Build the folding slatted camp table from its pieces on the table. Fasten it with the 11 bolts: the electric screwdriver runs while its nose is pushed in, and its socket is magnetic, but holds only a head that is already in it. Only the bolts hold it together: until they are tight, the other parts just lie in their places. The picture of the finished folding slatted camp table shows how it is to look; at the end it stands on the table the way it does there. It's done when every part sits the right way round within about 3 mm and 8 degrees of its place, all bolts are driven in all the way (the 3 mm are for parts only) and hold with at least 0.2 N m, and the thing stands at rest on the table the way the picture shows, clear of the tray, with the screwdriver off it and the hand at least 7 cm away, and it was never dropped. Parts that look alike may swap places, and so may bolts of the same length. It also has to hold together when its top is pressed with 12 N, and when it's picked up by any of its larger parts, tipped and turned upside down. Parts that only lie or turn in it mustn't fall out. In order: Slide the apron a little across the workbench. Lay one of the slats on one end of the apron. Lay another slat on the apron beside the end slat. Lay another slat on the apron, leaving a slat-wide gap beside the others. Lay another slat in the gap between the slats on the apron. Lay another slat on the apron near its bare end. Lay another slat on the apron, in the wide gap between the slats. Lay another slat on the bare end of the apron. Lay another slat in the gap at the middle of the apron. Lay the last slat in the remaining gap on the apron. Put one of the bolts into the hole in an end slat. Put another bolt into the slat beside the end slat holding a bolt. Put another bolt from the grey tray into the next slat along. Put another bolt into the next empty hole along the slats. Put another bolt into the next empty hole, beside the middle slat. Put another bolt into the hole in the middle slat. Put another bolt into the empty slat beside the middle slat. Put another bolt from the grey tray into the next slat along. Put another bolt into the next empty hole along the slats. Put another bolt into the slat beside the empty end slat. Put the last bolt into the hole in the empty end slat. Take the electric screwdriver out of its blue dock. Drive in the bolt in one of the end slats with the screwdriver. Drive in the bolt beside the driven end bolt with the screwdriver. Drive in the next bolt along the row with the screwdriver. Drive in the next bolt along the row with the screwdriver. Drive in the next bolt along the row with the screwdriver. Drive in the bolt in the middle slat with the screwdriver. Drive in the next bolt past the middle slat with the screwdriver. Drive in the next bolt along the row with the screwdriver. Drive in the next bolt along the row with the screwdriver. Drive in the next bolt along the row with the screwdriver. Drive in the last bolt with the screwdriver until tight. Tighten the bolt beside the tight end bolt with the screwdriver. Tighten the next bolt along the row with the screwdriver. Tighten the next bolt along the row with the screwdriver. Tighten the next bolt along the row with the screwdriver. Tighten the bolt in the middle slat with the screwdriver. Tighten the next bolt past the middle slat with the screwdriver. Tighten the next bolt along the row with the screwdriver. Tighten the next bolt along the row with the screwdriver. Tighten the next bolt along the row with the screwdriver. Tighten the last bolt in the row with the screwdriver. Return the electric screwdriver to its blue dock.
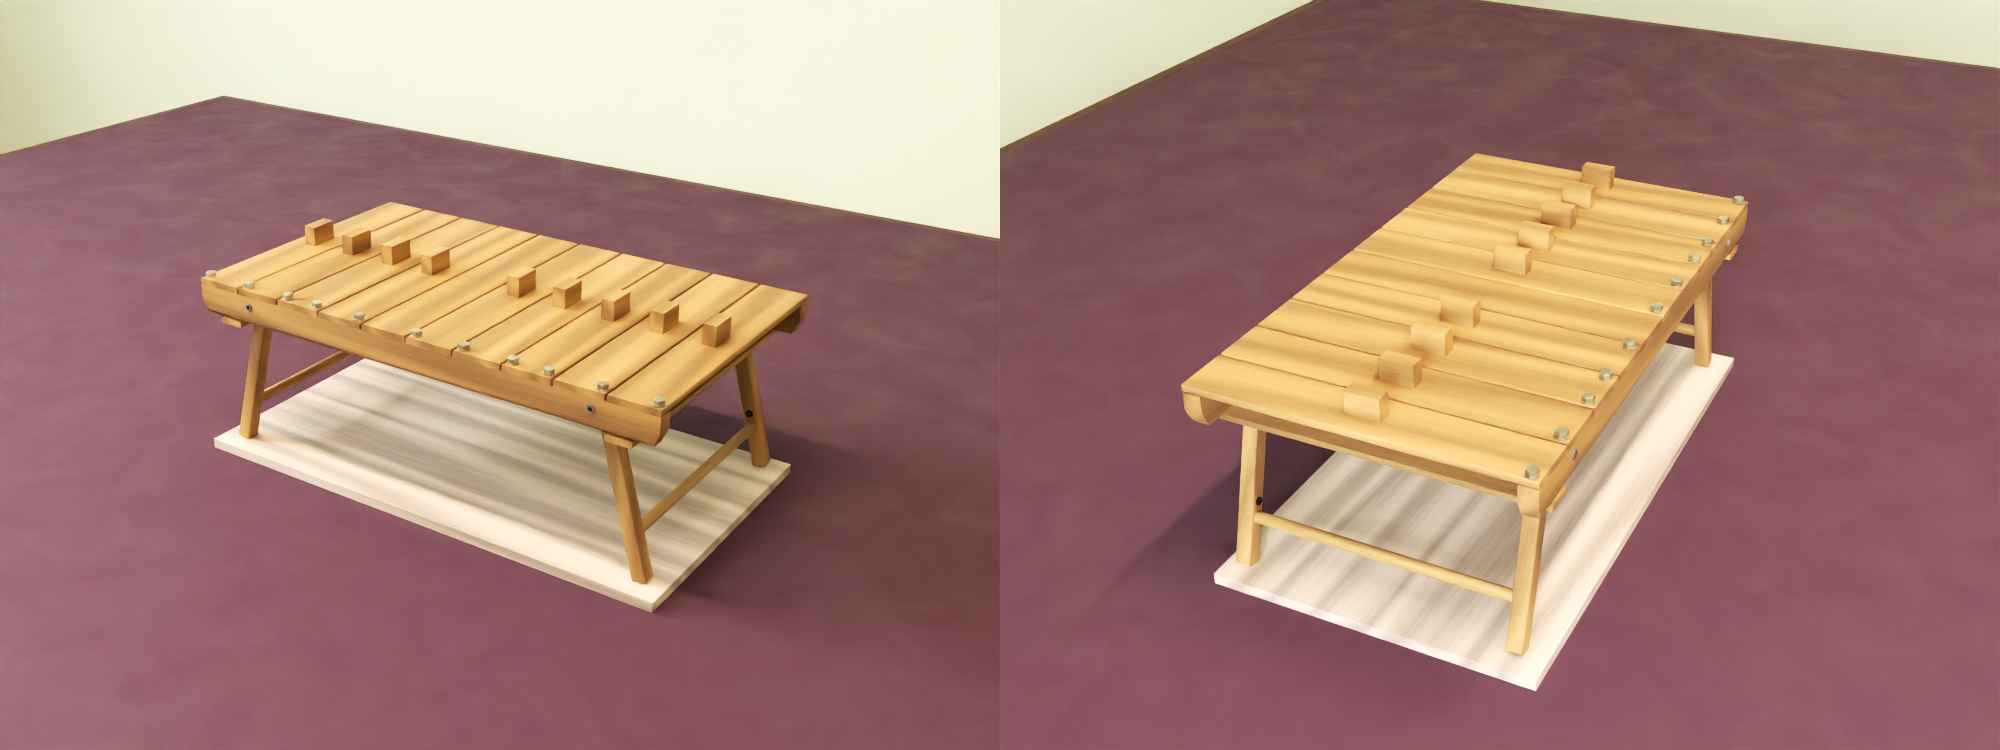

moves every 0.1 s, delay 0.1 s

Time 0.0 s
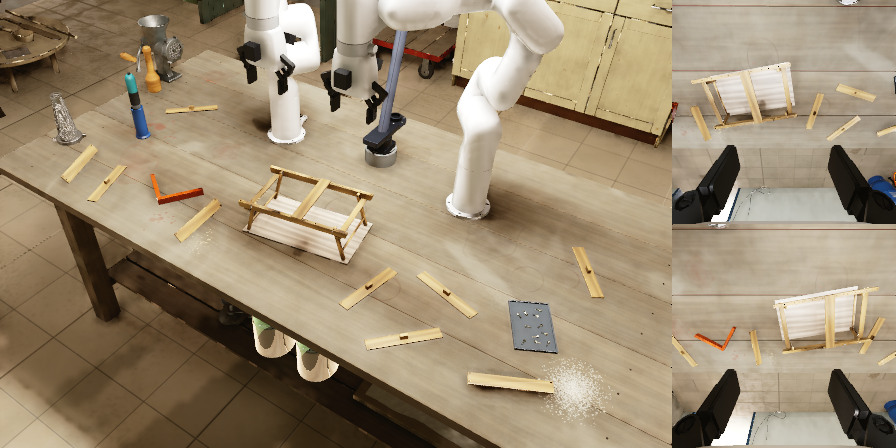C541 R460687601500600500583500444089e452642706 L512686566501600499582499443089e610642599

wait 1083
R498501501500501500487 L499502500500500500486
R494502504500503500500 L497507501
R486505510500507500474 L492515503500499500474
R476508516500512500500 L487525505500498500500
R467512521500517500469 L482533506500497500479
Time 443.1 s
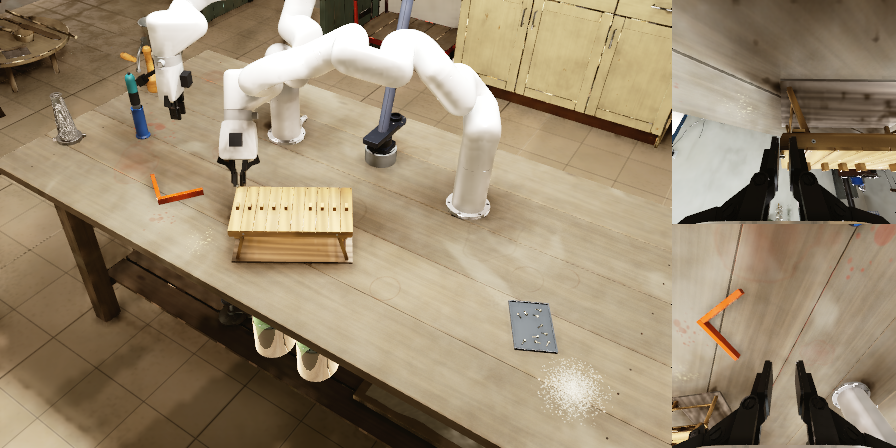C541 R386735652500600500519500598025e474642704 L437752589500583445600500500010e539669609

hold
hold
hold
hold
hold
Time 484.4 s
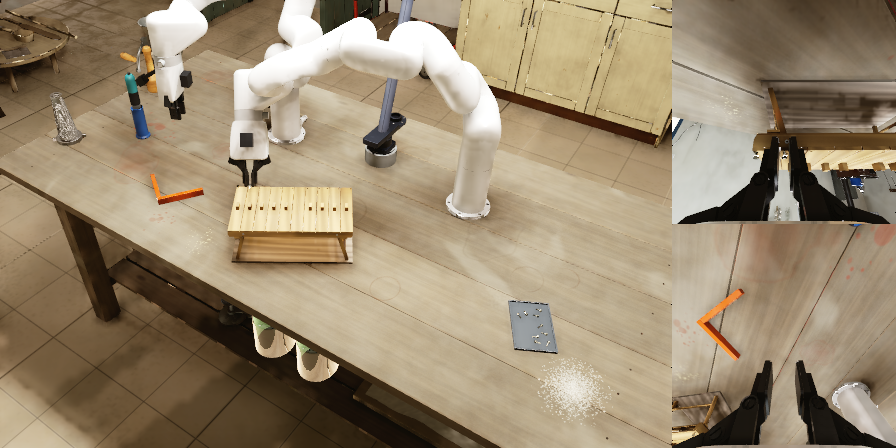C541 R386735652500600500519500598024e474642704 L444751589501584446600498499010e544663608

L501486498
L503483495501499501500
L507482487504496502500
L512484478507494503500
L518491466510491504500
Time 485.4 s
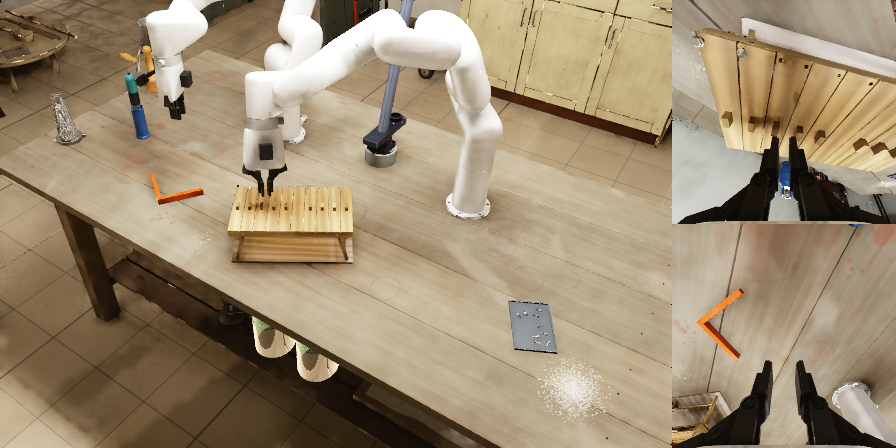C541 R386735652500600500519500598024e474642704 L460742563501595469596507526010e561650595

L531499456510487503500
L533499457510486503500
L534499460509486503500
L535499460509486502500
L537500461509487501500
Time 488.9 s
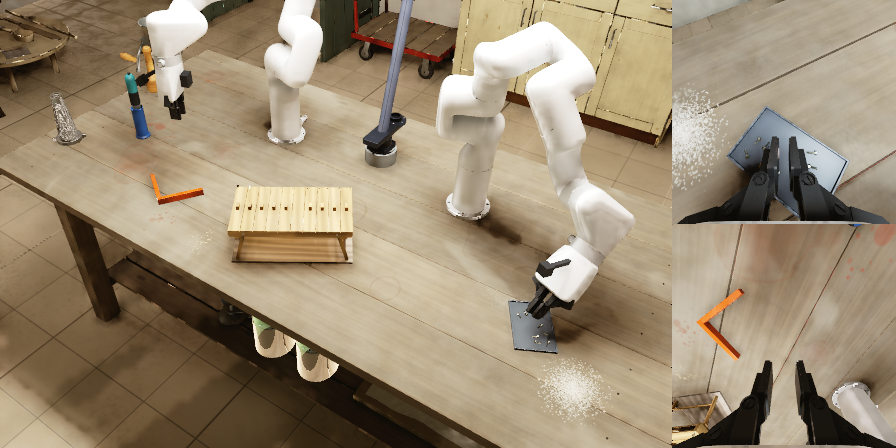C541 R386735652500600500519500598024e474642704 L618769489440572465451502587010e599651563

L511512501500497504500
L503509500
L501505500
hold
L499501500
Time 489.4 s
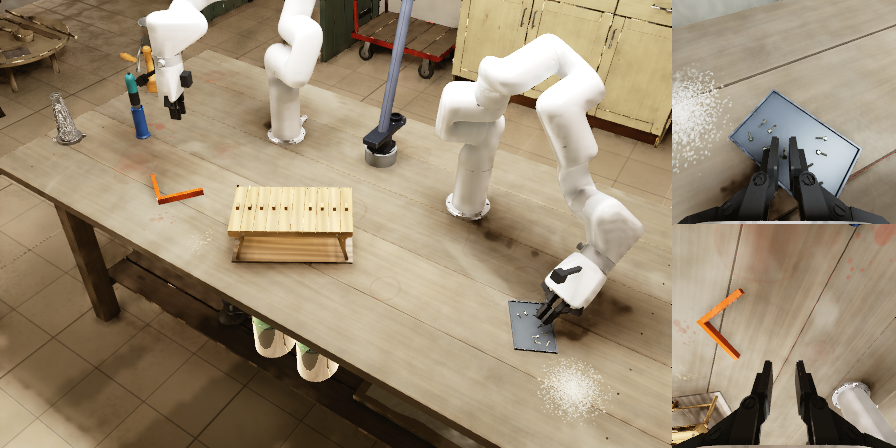C541 R386735652500600500519500598024e474642704 L621773489438570463449500586010e600654558

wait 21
L500501500
L500503500
L500506500
L500506500
L500506501
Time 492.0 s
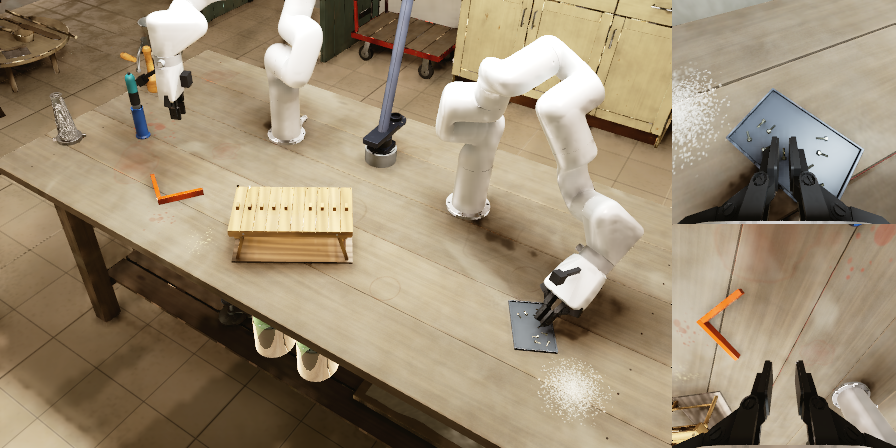C541 R386735652500600500519500598024e474642704 L621774489438570464449500586010e601655557

L500504500
L500504500
L500503500
hold
L500502500
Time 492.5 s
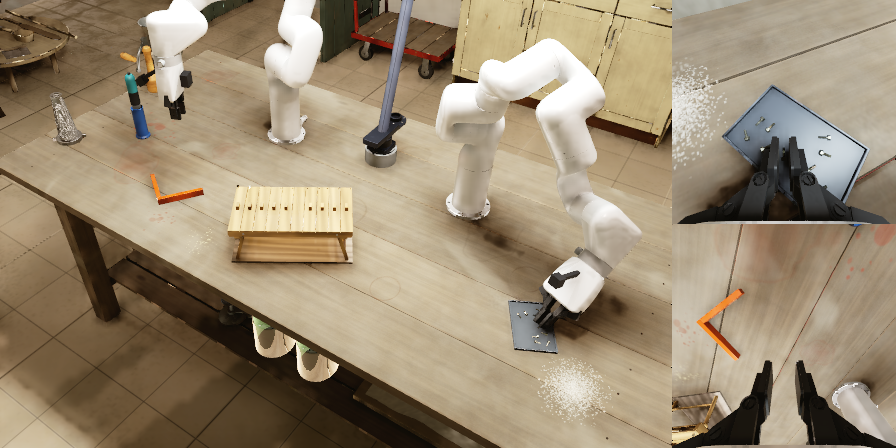C541 R386735652500600500519500598024e474642704 L621776489438570463449500586010e601656556

L500501500
L500501500501500500490
hold
L500501500500500500500
L500499501
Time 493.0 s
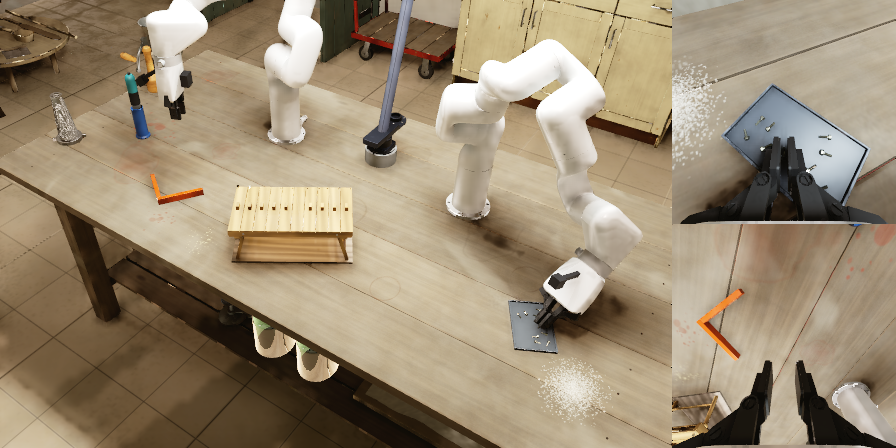C541 R386735652500600500519500598024e474642704 L621776489438570464449500586007e601656556

hold
L500501500
hold
hold
hold
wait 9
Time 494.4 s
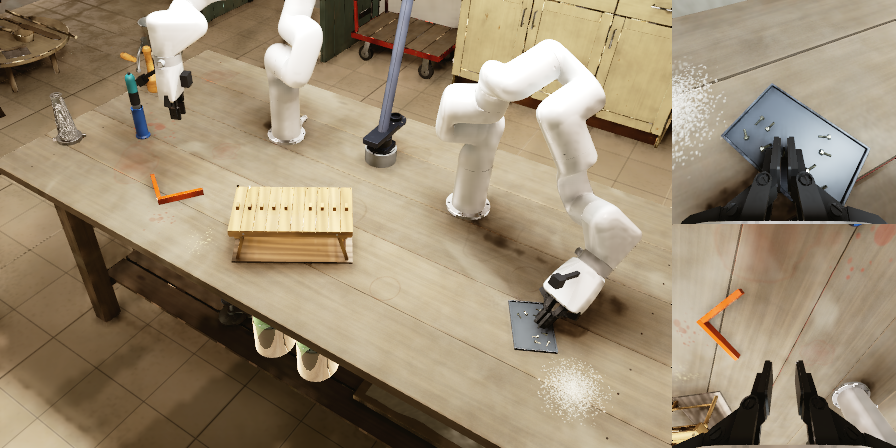C541 R386735652500600500519500598024e474642704 L621776489438570464449500586006e601656556

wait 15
L500499500
L499497500
L498493501
L497488502500501499500
L491484506500502496500
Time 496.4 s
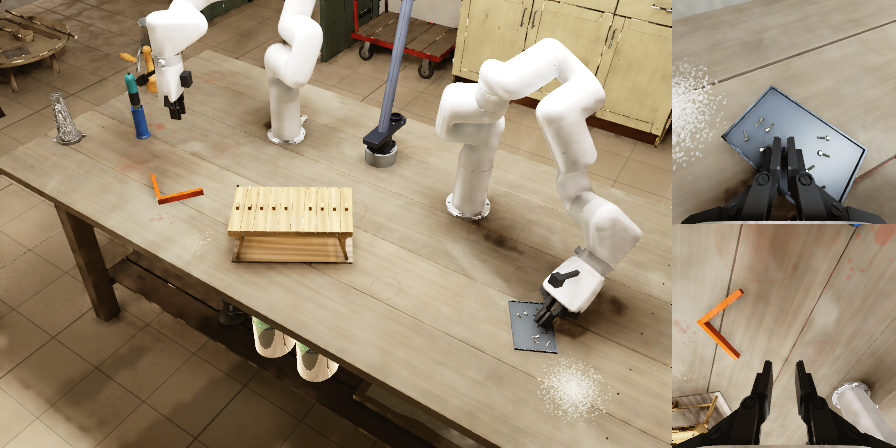C541 R386735652500600500519500598024e474642704 L621775490438570464449500586006e600655558

L483482510500504493500
L472482517500507490500
L464482522500509487500
L458483524500511485500
L455484526500512484500
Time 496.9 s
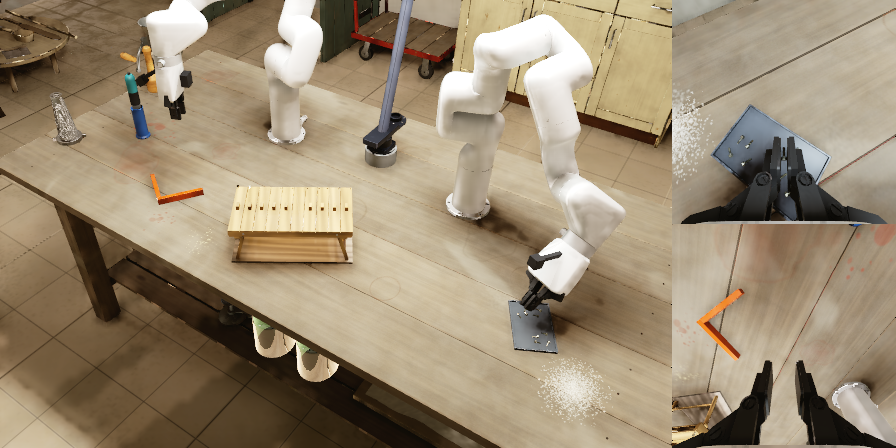C541 R386735652500600500519500598024e474642704 L608766497446579469459508591006e599643582

L456484527500513484500
L456483527500514484500
L456482526499515485500
L456483526500516485500
L457483527501517486500
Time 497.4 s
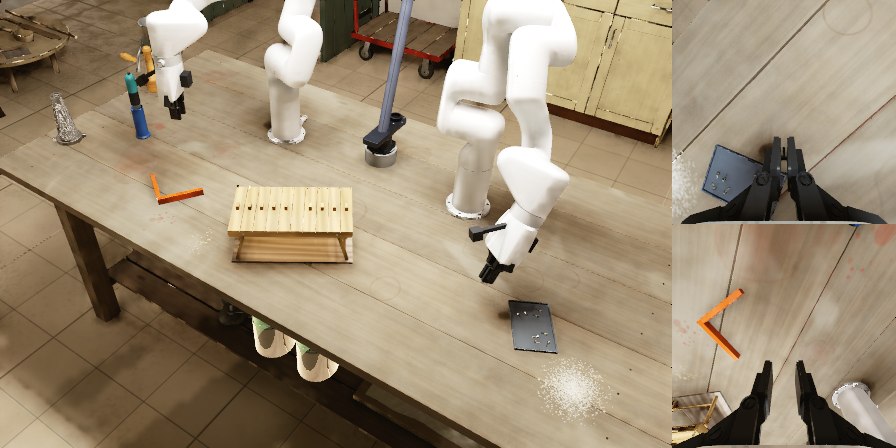C541 R386735652500600500519500598024e474642704 L586757511464591480486516598006e607642610

L457482526501518486500
L457483527502519486500
L457484527503520486500
L457483527504520487500
L455481527505521487500
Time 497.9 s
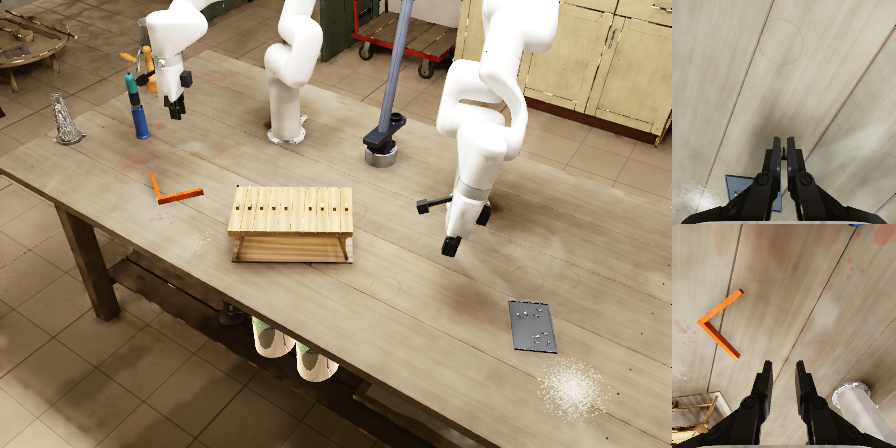C541 R386735652500600500519500598024e474642704 L565749525484598490521513597006e607644621

L454482527505521488500
L455485527505521490500
L454490528504522493500
L454494527502521495500
L453498528500520497500
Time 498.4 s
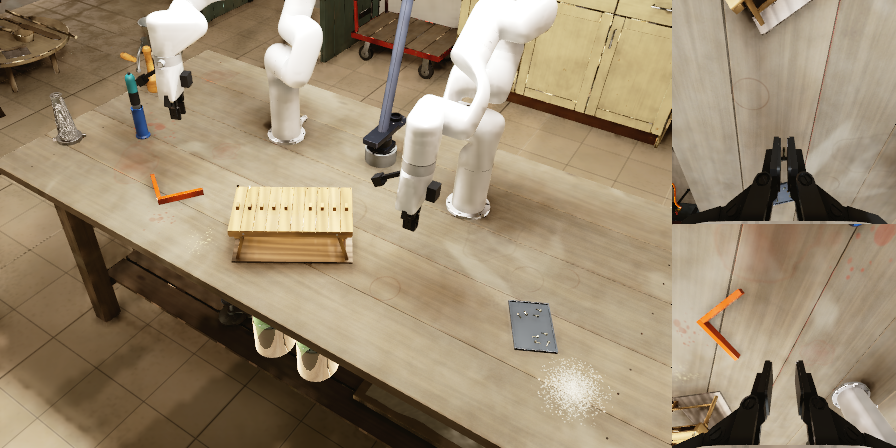C541 R386735652500600500519500598024e474642704 L542742538500600499557501582006e605642616

L452500528498520499500
L451501528496520499500
L452501527493519499500
L453500526491518499500
L453501528491517499500
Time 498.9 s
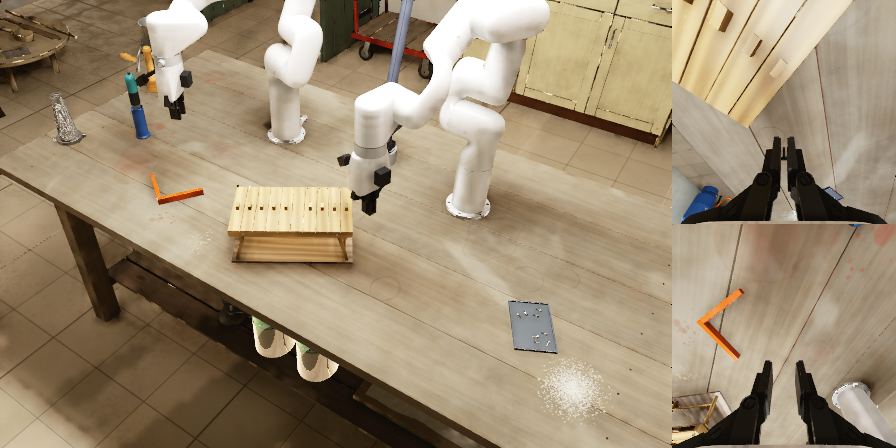C541 R386735652500600500519500598024e474642704 L518742552503600491581503558006e600641610

L454501527490516498500
L454502527490516497500
L453501526490515497500
L453501526490514497500
L453501526490513497500
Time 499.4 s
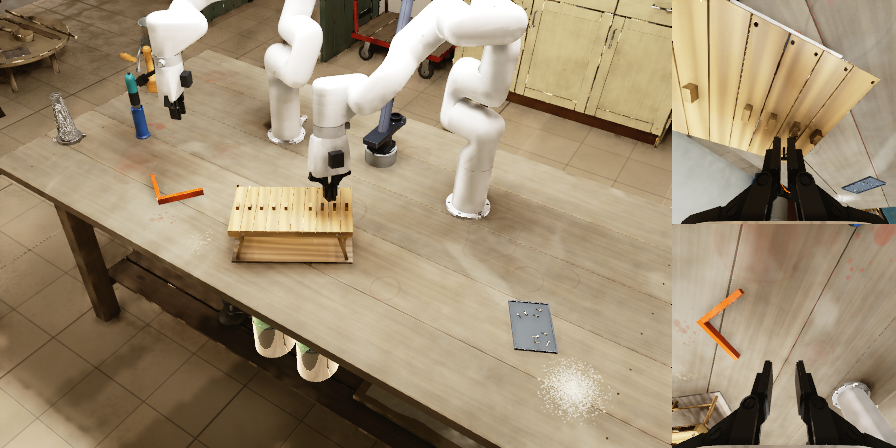C541 R386735652500600500519500598024e474642704 L494742566502596474594506533006e587641601

L452501527490513496500
L453500525490511496500
L453500527490510495500
L453500528490510495500
L455500526490509496500
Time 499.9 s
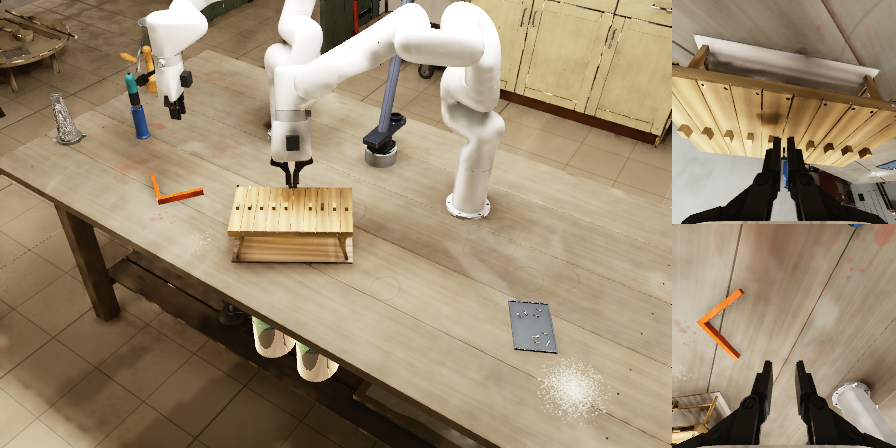C541 R386735652500600500519500598024e474642704 L469742579503590457599502511006e564649591

L460504522491508496500
L468508520492507496500
L479512512494504498500
L488513507497502499500
L495512502
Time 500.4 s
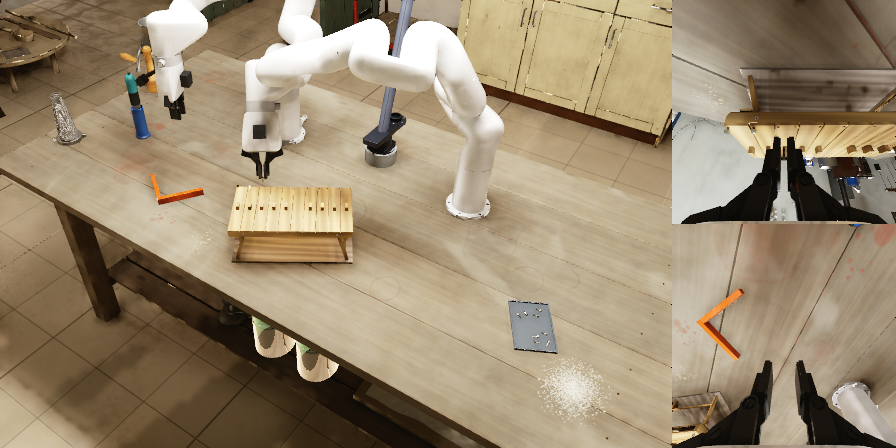C541 R386735652500600500519500598024e474642704 L452746589502584446600498500006e548660592

L499509500500501500500
L500505501
hold
hold
hold
hold
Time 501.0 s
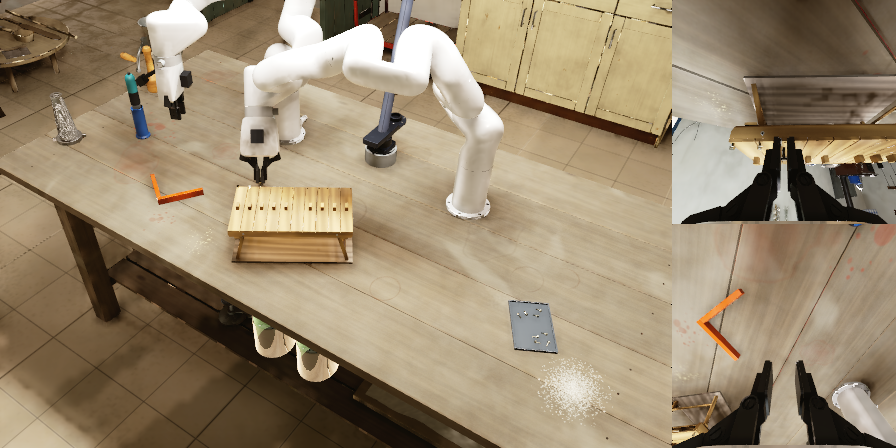C541 R386735652500600500519500598024e474642704 L452749589502584446600497499006e547661592

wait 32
L500501499
L501502499
L501503499
L501503500
L500503500
hold
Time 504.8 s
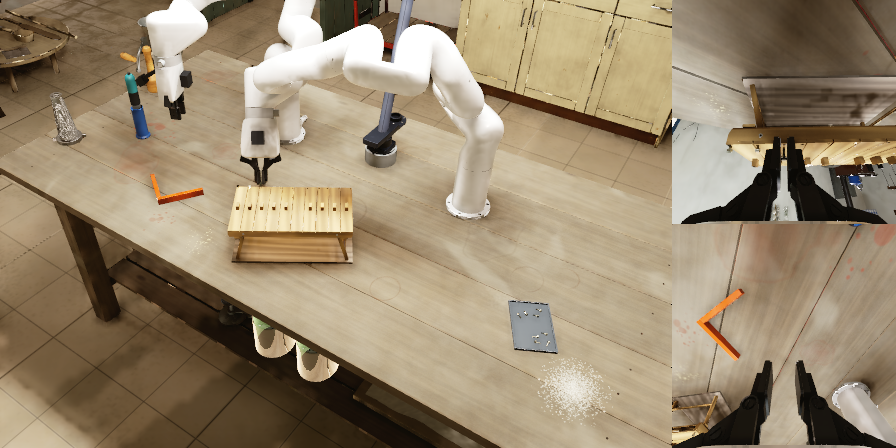C541 R386735652500600500519500598024e474642704 L452750589502584446600497499006e547661592

L500502500
L500501500
hold
L501501499e499501496
hold
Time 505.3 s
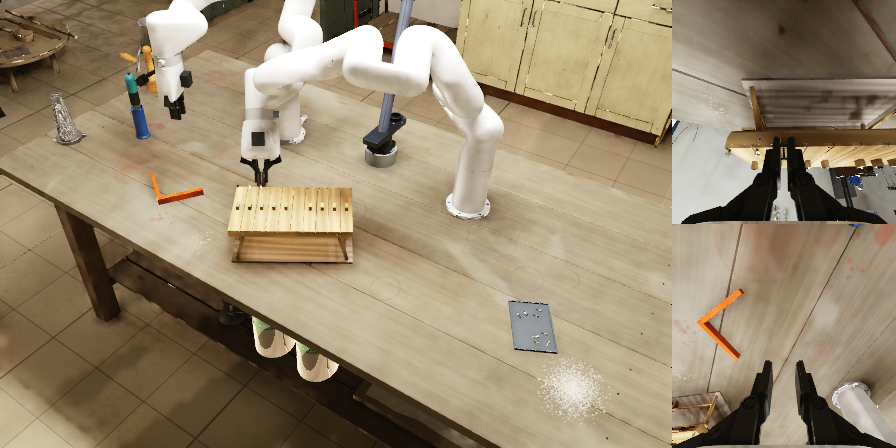C541 R386735652500600500519500598024e474642704 L452751589502584446600497499006e547661591

L501500500
hold
hold
L500500501
hold
L499501500
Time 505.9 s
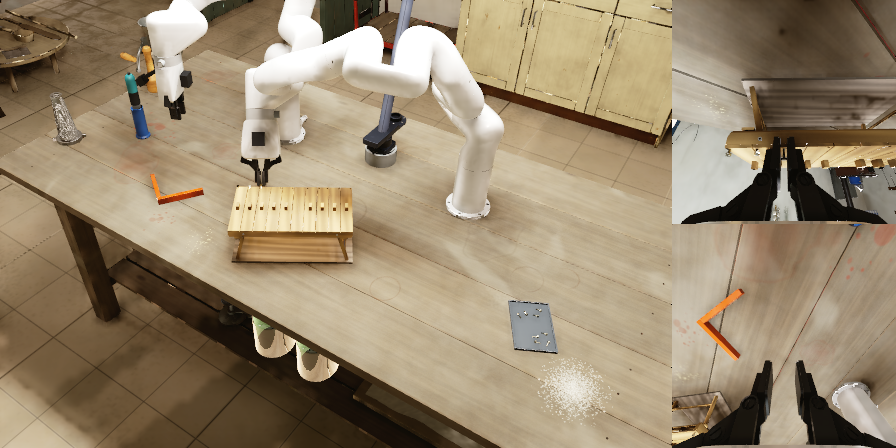C541 R386735652500600500519500598024e474642704 L452751589502584446600497499006e547661591

hold
L500500499
hold
L500500499
L500502500
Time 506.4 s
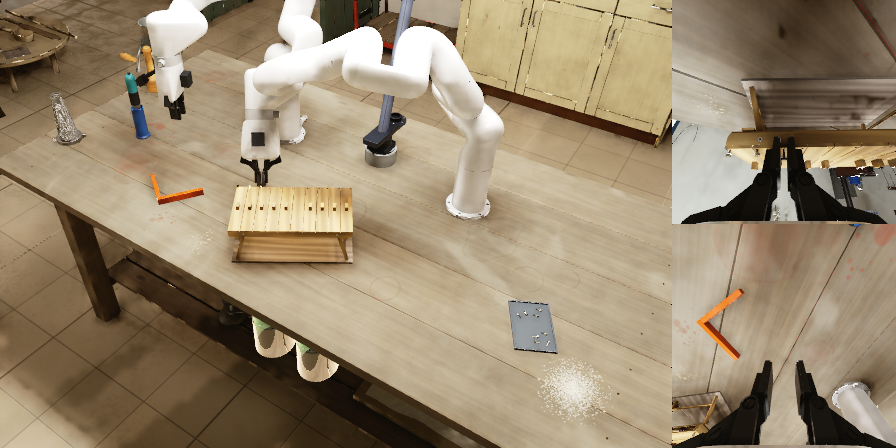C541 R386735652500600500519500598024e474642704 L452751589502584446600497499006e547661591

hold
L501502500
hold
L500501500
hold
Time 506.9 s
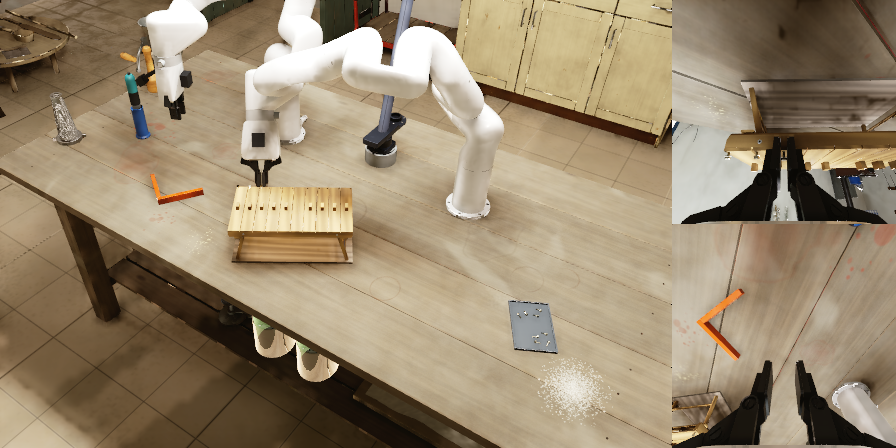C541 R386735652500600500519500598024e474642704 L452752589502584446600497499006e546661591

hold
hold
L500500500500500500514
L500500500500500500504
hold
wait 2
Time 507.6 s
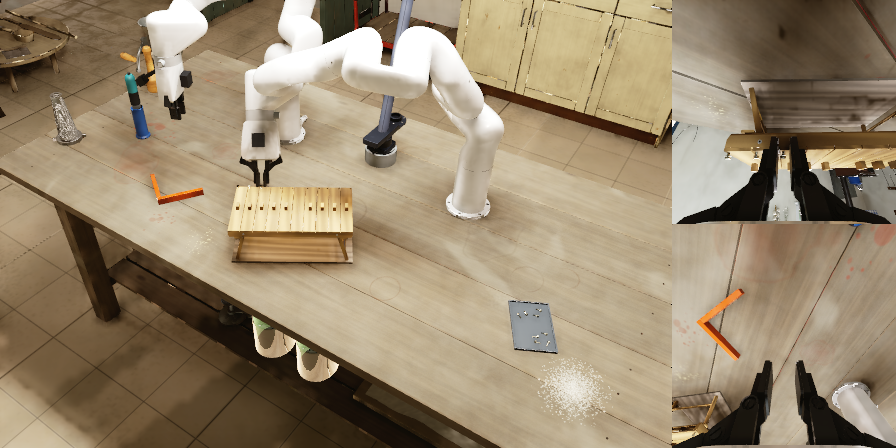C541 R386735652500600500519500598024e474642704 L452752589502584446600497499010e546662591

hold
hold
hold
hold
hold
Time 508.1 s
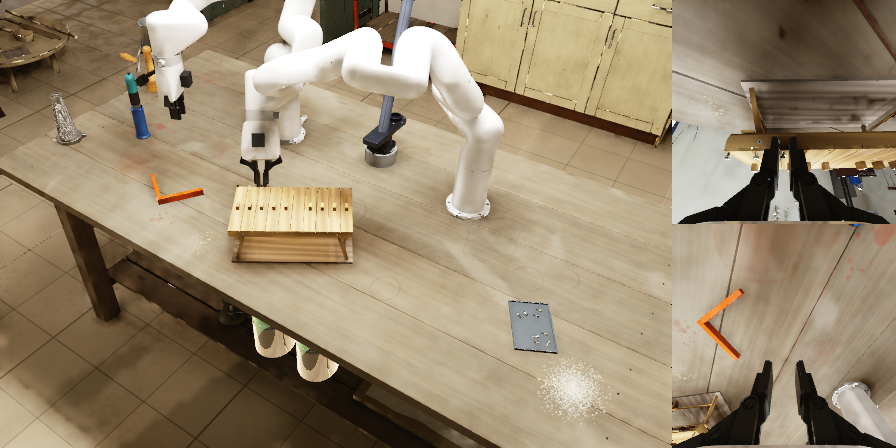C541 R386735652500600500519500598024e474642704 L452752589502584446600497499010e546662591

hold
hold
hold
hold
hold
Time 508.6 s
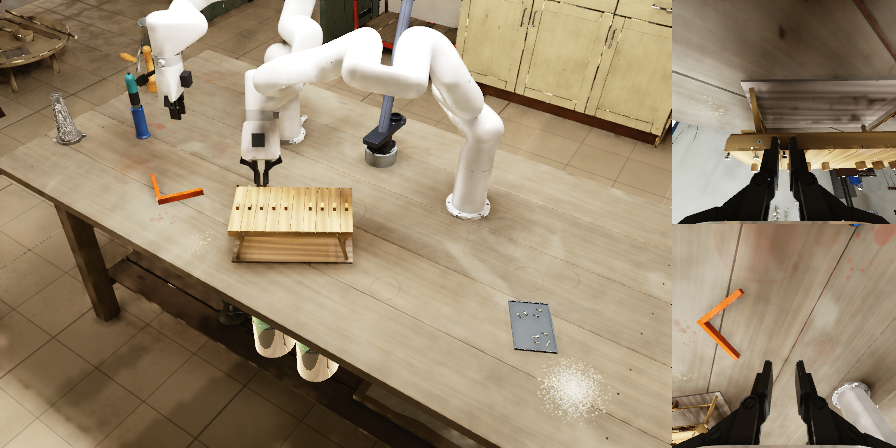C541 R386735652500600500519500598024e474642704 L452752589502584446600497499010e546662591

hold
hold
hold
hold
hold
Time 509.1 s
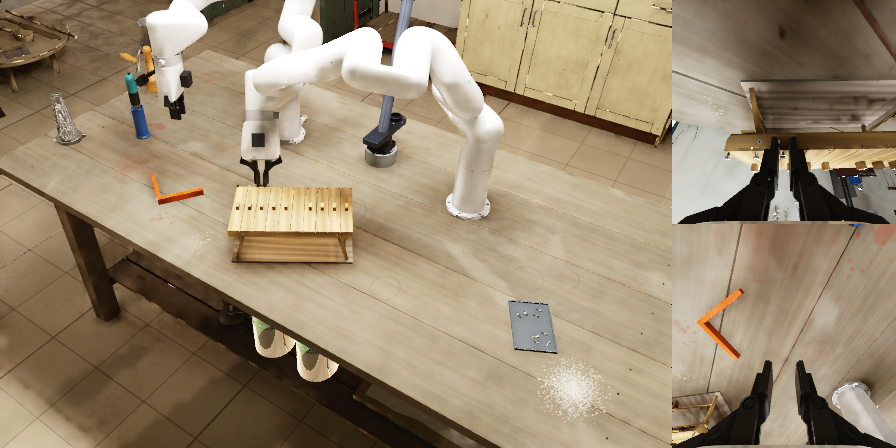C541 R386735652500600500519500598024e474642704 L452752589502584446600497499010e546662591

hold
hold
hold
hold
hold
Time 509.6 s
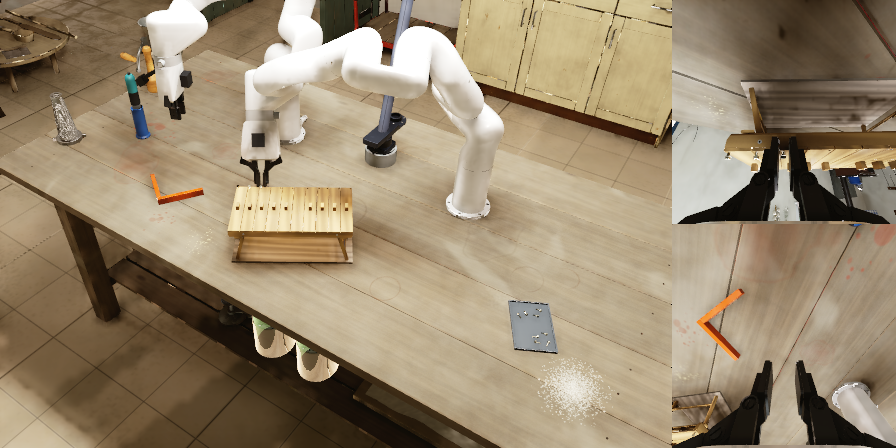C541 R386735652500600500519500598024e474642704 L452752589502584446600497499010e546662591

hold
hold
hold
hold
hold
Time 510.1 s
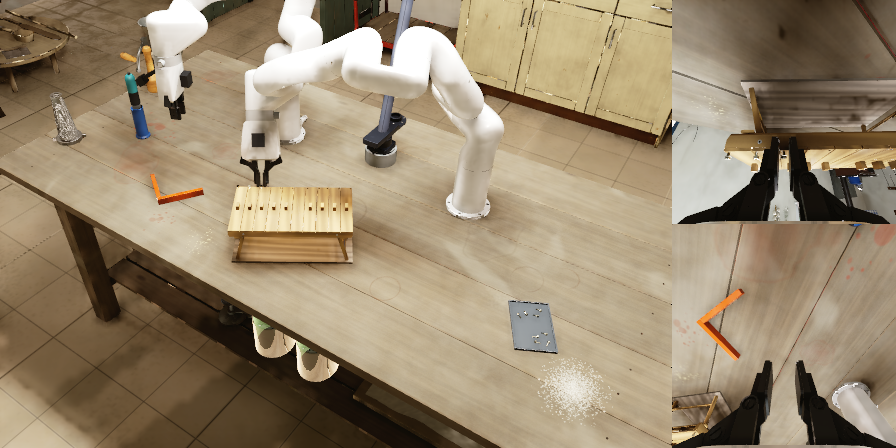C541 R386735652500600500519500598024e474642704 L452752589502584446600497499010e546662591

hold
hold
hold
hold
hold
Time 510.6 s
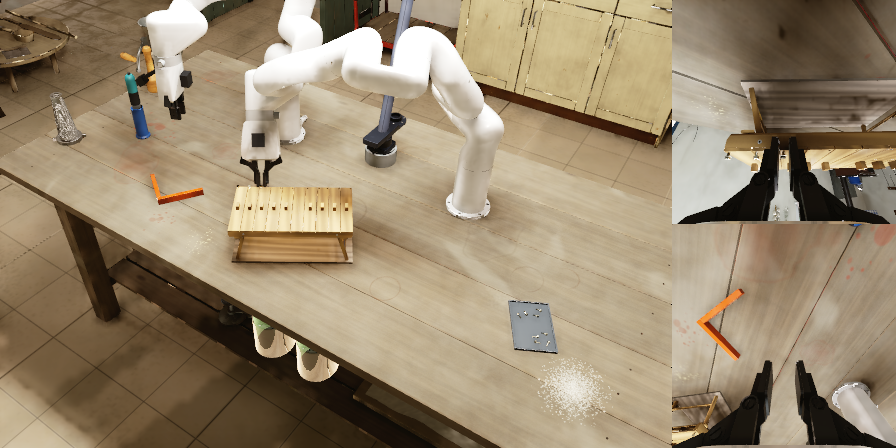C541 R386735652500600500519500598024e474642704 L452752589502584446600497499010e546662591

hold
hold
hold
hold
hold
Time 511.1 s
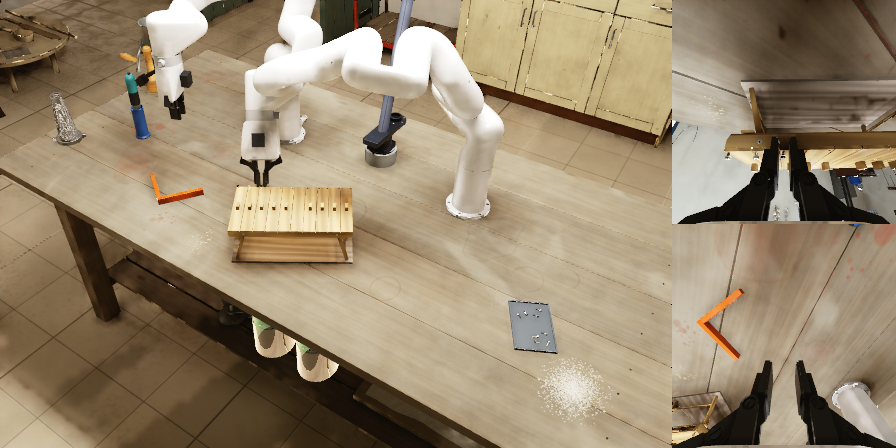C541 R386735652500600500519500598024e474642704 L452752589502584446600497499010e546662591

hold
hold
hold
hold
hold
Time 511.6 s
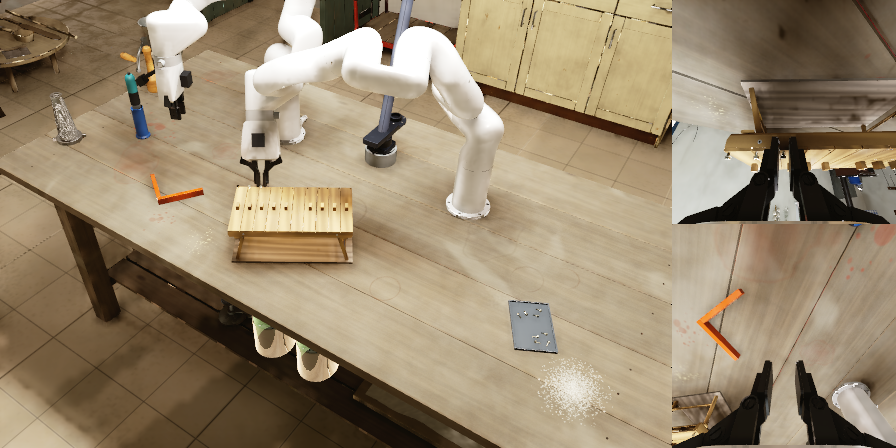C541 R386735652500600500519500598024e474642704 L452752589502584446600497499010e546662591

hold
hold
hold
hold
hold
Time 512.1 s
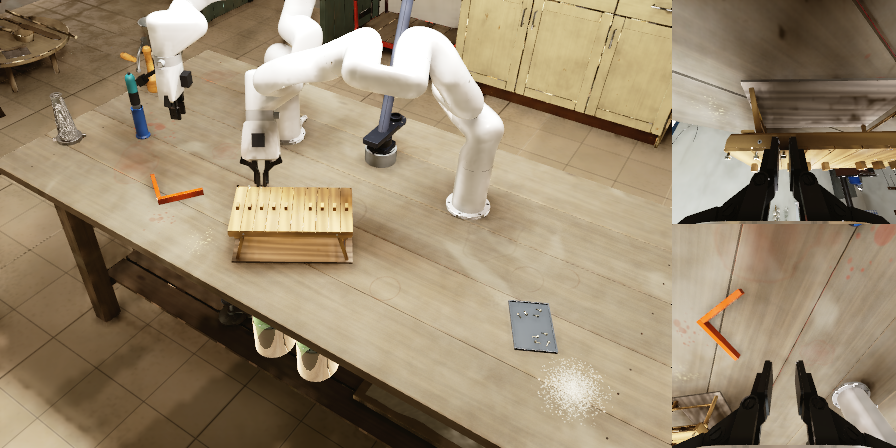C541 R386735652500600500519500598024e474642704 L452752589502584446600497499010e546662591

hold
hold
hold
hold
hold
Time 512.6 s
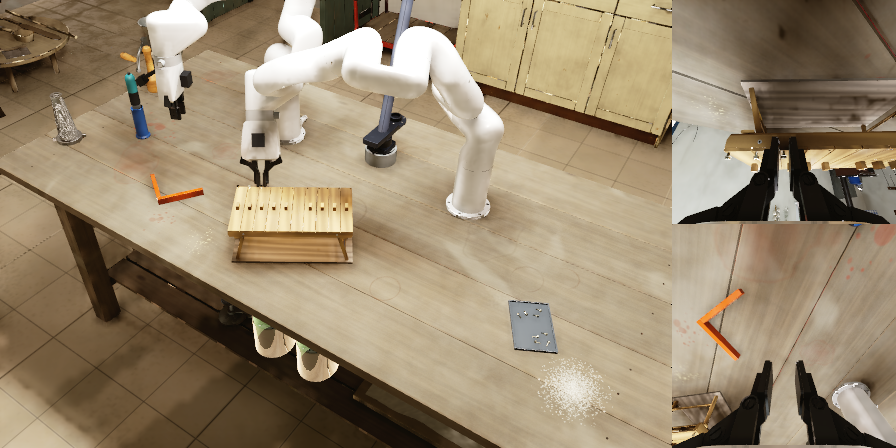C541 R386735652500600500519500598024e474642704 L452752589502584446600497499010e546662591

hold
hold
hold
hold
hold
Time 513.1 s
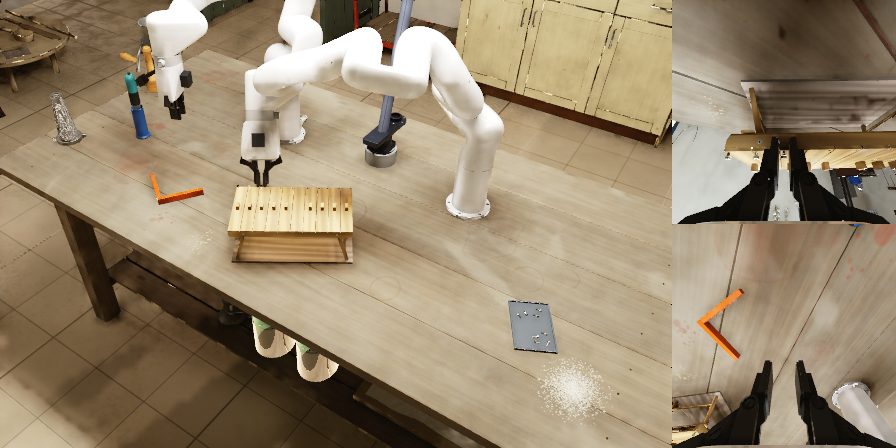C541 R386735652500600500519500598024e474642704 L452752589502584446600497499010e546662591

hold
hold
hold
hold
hold
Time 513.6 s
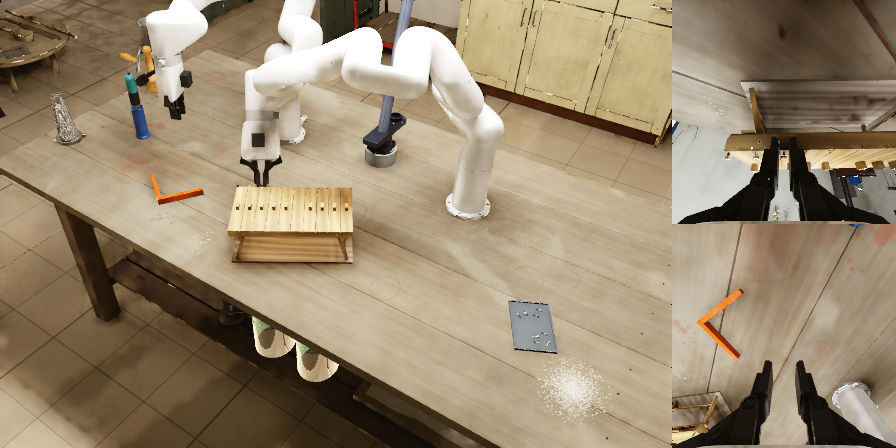C541 R386735652500600500519500598024e474642704 L452752589502584446600497499010e546662591

hold
hold
hold
hold
hold
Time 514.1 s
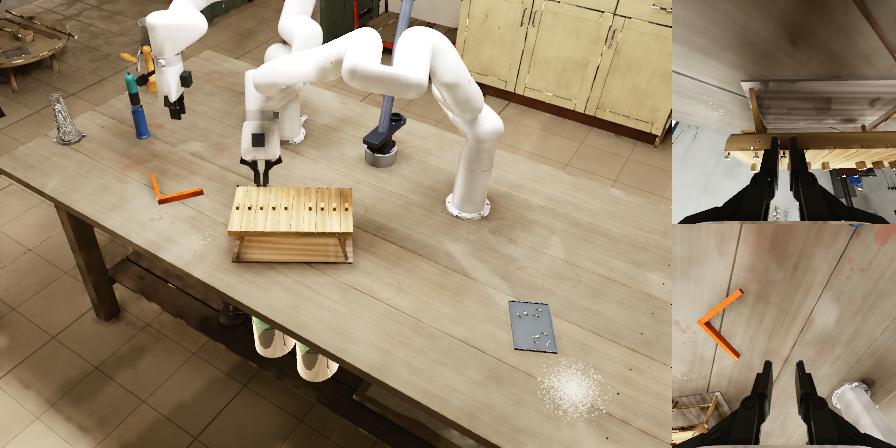C541 R386735652500600500519500598024e474642704 L452752589502584446600497499010e546662591

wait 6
L500499500
L500496500
L501491499
L501484498
L503481492501500501500
L507480484504500503500
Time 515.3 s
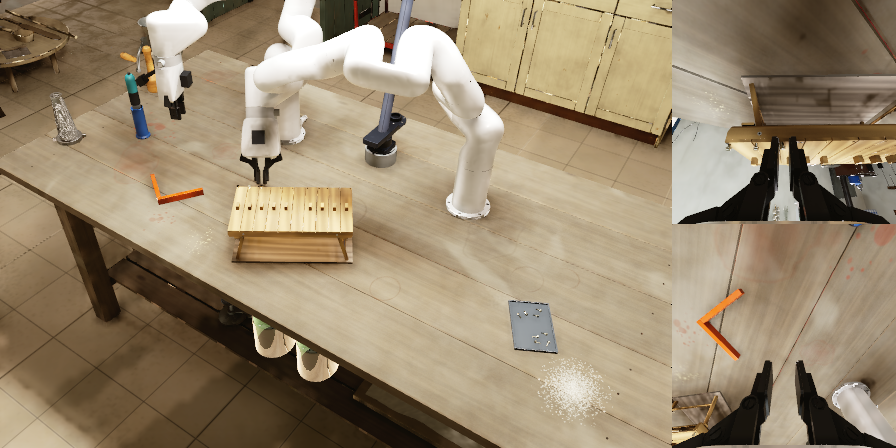C541 R386735652500600500519500598024e474642704 L453747588502584446600497499010e549659591

L513484473506499505500
L517490464508499506500
L521495458509499507500
L523497451510498508500
L525499452510497508500
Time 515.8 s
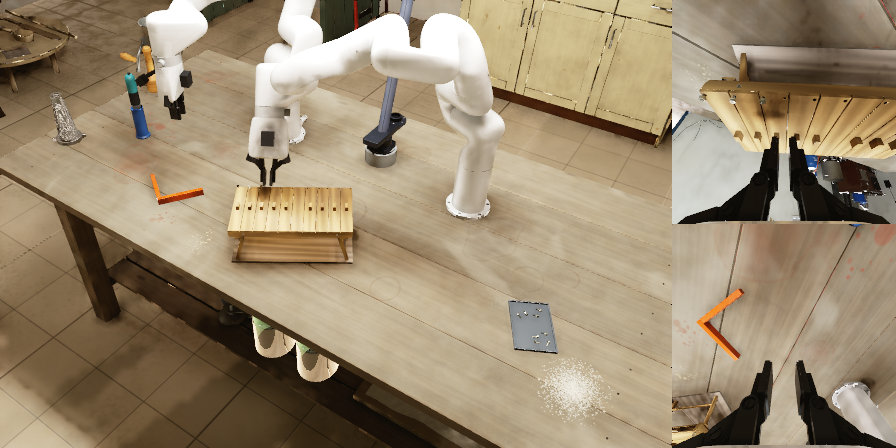C541 R386735652500600500519500598024e474642704 L460741572494589456600508501010e566649587

L526500451510496508500
L527500452510496508500
L528501455509496507500
L529500456508496507500
L531501457509495507500
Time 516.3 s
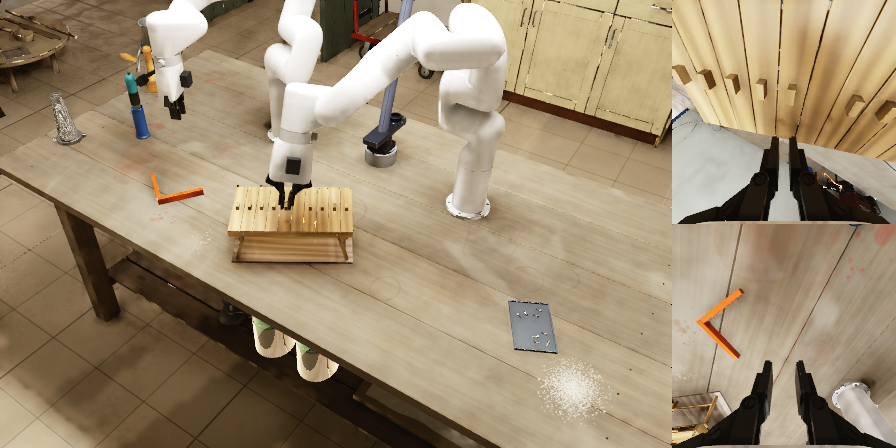C541 R386735652500600500519500598024e474642704 L474741549484594470598520509010e580643590

L533501457509494507500
L534500458508494506500
L535500461508494506500
L537500460508494506500
L538501463508494505500
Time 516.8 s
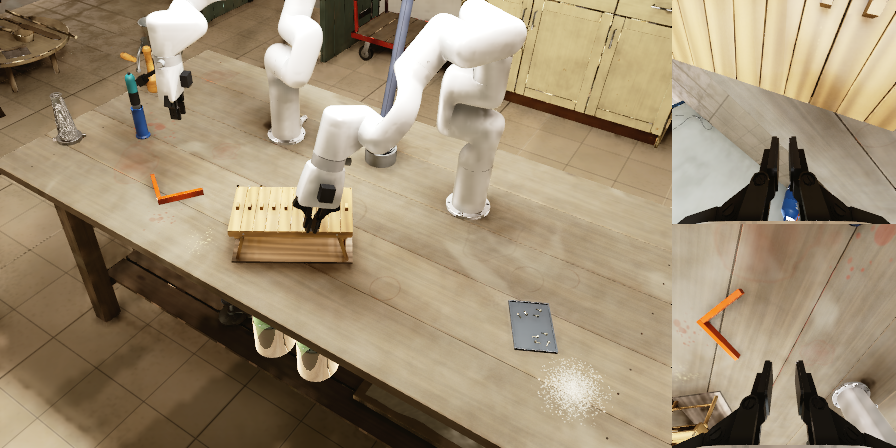C541 R386735652500600500519500598024e474642704 L491741528475595482593528523010e586642593

L538500465507493505500
L540500467508493505500
L543500466508493505500
L542500467508493505500
L543501470508493504500
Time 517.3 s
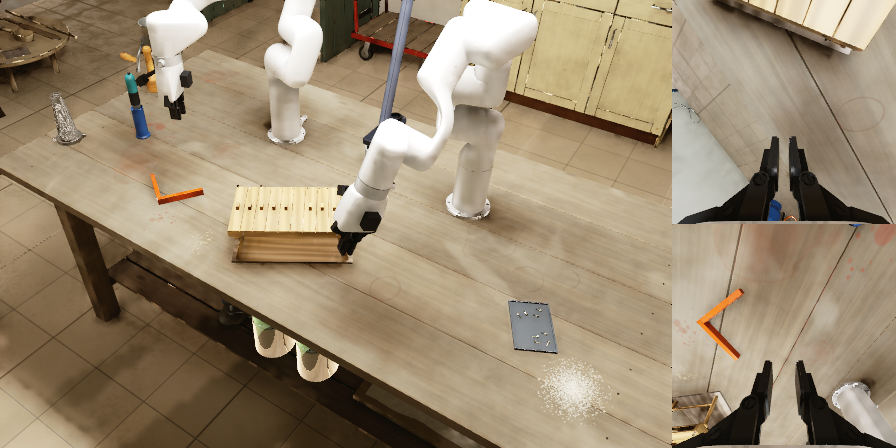C541 R386735652500600500519500598024e474642704 L512741510468594492587533538010e589642592

L545503471508493504500
L546505472508493504500
L546508475509493503500
L549511477509492503500
L548511479509493504500
